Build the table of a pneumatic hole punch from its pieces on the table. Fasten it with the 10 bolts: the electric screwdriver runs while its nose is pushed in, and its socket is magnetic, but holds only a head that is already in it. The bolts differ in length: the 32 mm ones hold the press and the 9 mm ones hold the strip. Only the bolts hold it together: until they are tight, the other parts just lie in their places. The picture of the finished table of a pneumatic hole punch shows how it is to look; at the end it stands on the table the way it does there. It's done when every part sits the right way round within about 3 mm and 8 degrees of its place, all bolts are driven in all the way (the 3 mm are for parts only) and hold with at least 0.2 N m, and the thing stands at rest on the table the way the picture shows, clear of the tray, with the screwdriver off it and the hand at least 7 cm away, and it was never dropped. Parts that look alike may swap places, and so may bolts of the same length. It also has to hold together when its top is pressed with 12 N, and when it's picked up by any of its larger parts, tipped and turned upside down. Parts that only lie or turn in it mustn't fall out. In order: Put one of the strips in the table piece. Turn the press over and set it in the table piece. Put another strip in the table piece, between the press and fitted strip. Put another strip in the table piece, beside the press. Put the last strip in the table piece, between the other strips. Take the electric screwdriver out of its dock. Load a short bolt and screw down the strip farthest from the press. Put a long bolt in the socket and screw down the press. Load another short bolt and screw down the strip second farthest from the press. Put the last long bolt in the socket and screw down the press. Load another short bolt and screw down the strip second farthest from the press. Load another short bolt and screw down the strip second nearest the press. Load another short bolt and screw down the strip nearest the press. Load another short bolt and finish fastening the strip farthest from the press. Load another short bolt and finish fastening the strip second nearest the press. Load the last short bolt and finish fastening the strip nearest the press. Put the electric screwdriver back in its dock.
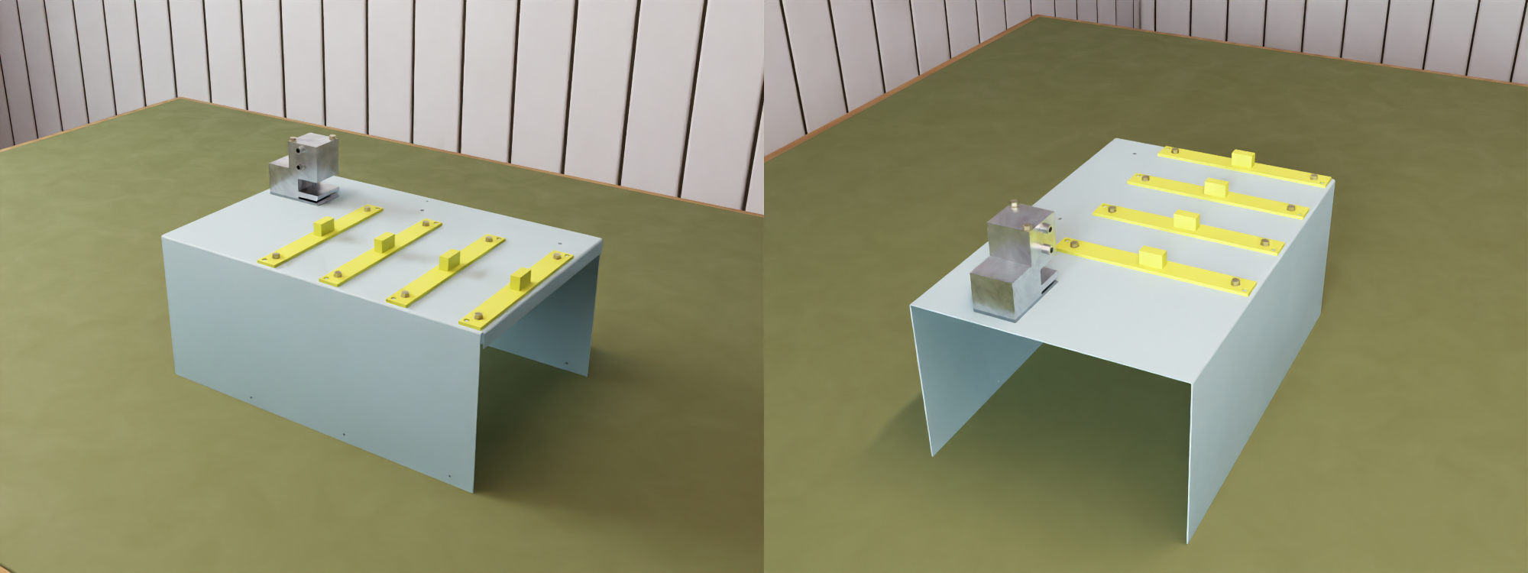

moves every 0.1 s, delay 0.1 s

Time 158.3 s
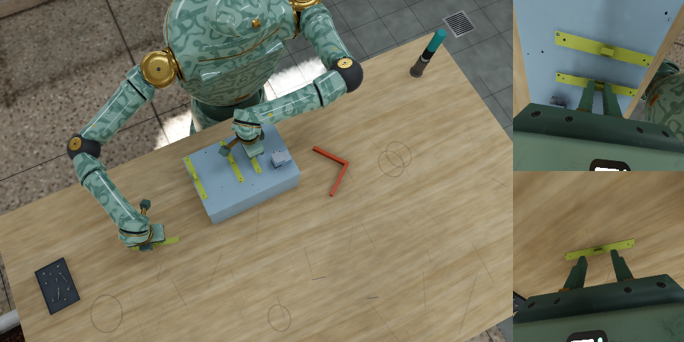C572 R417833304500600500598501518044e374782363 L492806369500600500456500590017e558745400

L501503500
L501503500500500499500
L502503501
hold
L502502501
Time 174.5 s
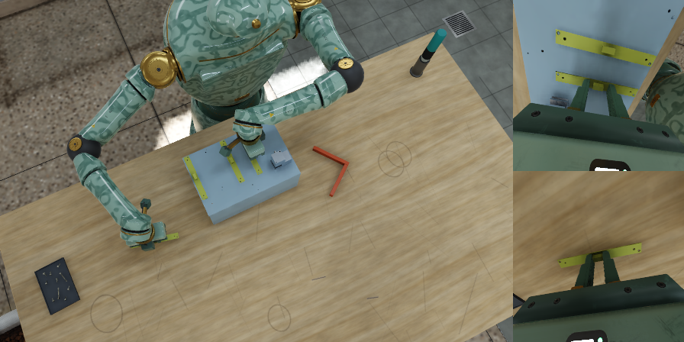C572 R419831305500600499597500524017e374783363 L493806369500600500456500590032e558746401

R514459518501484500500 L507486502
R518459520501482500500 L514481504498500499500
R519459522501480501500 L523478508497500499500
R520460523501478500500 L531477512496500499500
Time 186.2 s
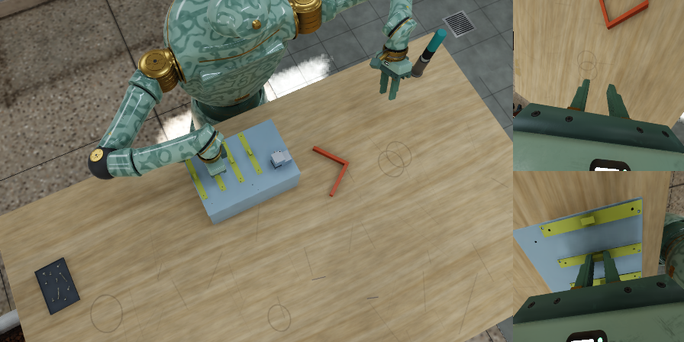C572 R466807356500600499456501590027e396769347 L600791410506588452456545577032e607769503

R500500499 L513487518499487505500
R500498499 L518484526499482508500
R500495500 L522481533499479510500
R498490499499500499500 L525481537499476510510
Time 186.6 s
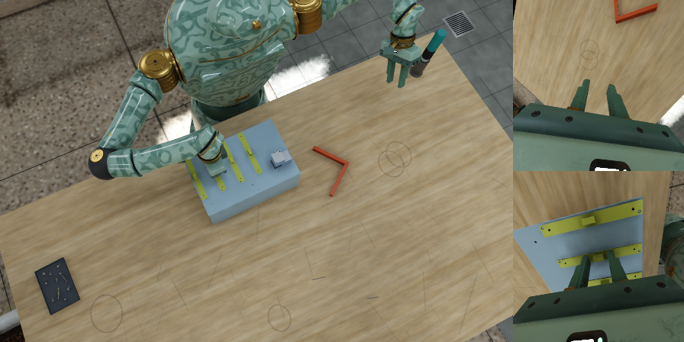C572 R466807356500600499456500590032e396769347 L606785419509587452436542565032e604770509

R494486495498500498500 L527483539499475510500
R486484490496500496500 L527487540499474511520e487506519
R477484485493500493500 L527492541498474511500
R470486480491500491500 L527496540498474510513
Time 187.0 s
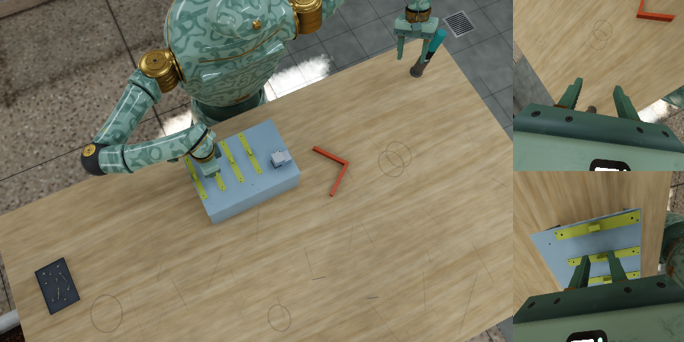C572 R462801353504600495456507589032e392767349 L618778436512588454411530535057e599772518

R466488476489500489500 L526498540498474510500e485504517
R464489473488500488500 L527501540498474510505
R462488473488500489500 L527503540497474510500
R464488475488500490500e458492552 L526503538497475510500e487501513
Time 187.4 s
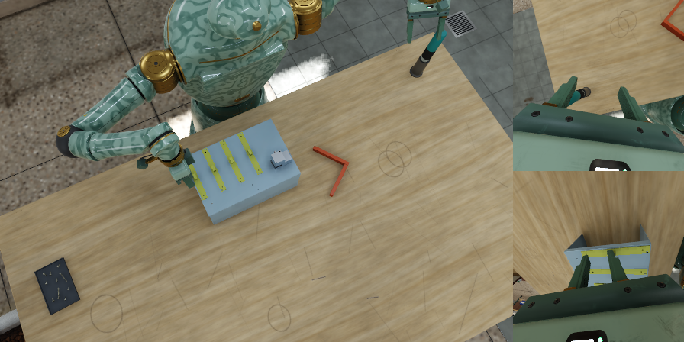C572 R447796342521595479459528587032e372770363 L629778453516588456401516497075e592774526

R468489477489500491500 L525502535497476509500
R476492481492500493500e477488539 L522503529498479507500
R485495488495500495500 L517504522499484506500e495499505
R491497494497500497500 L511504513499489504500
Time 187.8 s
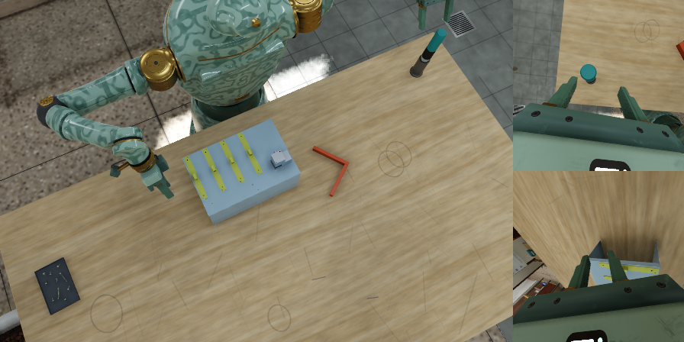C572 R435792333532588466463545582032e357766383 L639779467519589458407503464075e587774531

L506506504
hold
L500502499
hold
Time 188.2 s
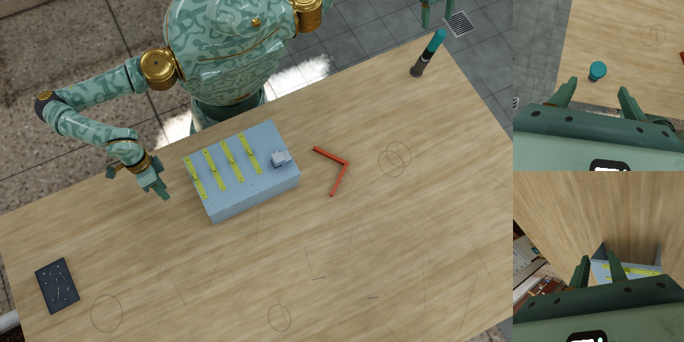C572 R433791332534587465464547581032e355765387 L641781469520589458409500458075e586774531

hold
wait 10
L500502500
L501505499500500500503
R500499500 L502510497
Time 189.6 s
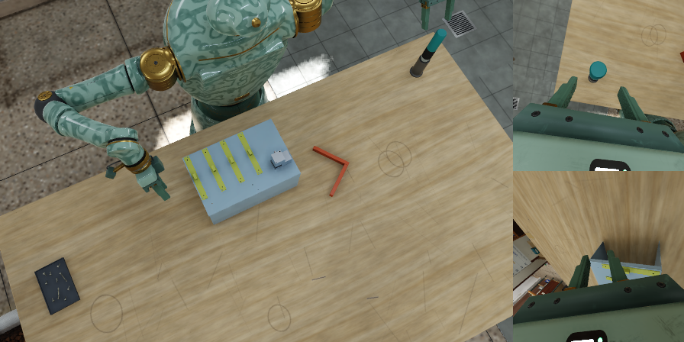C572 R433791332534587465464547581032e355765387 L641782469520589458409501458075e586775531

L503515495500500500492
L506520494e501511498
L507523493500500500493
L507524492
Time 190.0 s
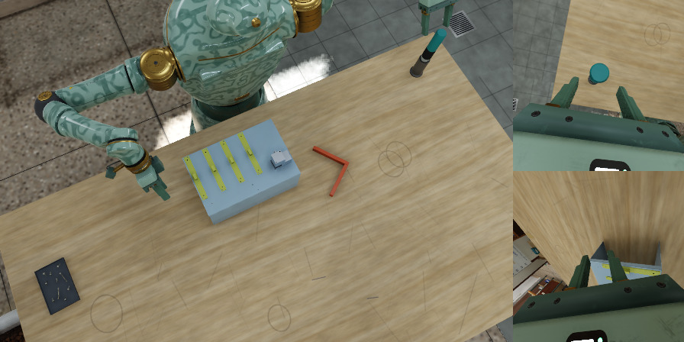C572 R433791332534587465464547581032e355765387 L644789466520589458409500458063e586778530

L506524491500500500495
L505521491e501510497
Re500500500 L504518492
L503514493
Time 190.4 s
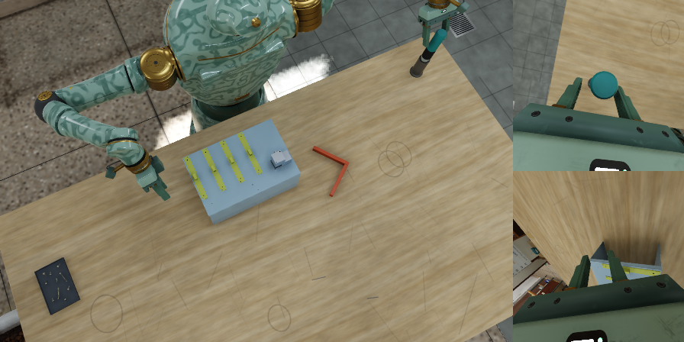C572 R433791332534587465464547581032e355766386 L646798463519589458409500458059e587781530

L501509495499500499497
L500506497e500506499
L500504497
hold
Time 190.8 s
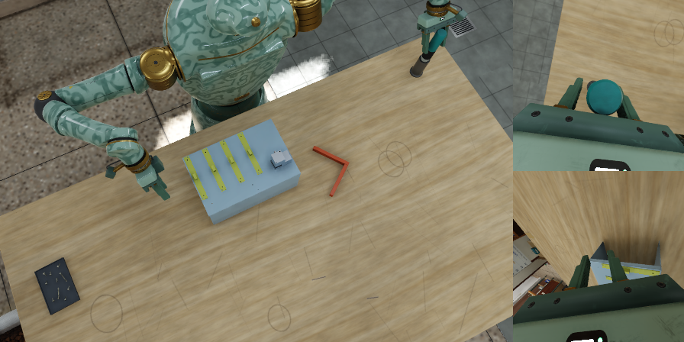C572 R433791332534587465464547581032e355765387 L647803460520588458409501458056e587783529

hold
L500499501500500500460
L500500500500500500460
L500500500500500500466
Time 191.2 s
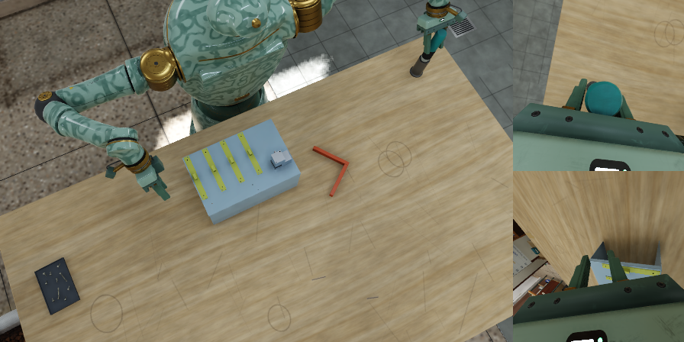C572 R433791332534587465464547581032e355765386 L647804460520588458409501458033e587783529

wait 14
L500499500
L500497500
L500493500
L500488500
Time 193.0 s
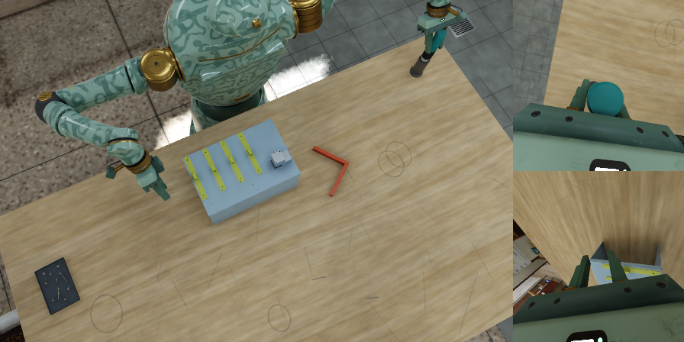C572 R433791332534587465464547581032e355765386 L647803460520589458409501458033e587783529

L500482500
L500475501e507492495
L500468501
L500464501
